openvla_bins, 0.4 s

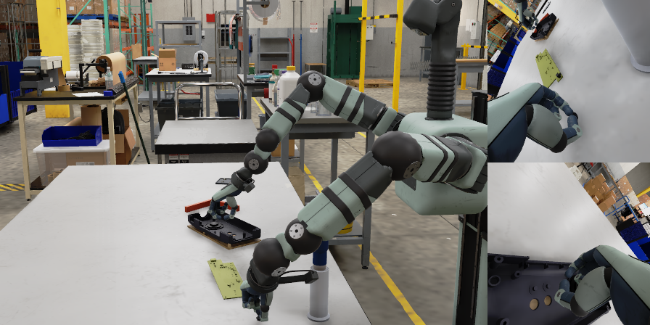R -61 170 1710, 1 98 22, -98 -4 20, 0, tips 14 30 90, 15 49 91, 6 37 62, -9 34 55. L 34 325 1213, 0 98 22, 32 21 -92, 0, tips 15 -32 90, 16 -47 91, 6 -37 56, -9 -34 50. Base. Camera 589, -1 -98 -22

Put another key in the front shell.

128 128 128 128 128 128 1 128 128 128 128 128 128 128 128 128 128 128 128 128 116 125 128 128 128 0 128 128 128 128 128 128 128 127 126 128 127 127 128 128 128
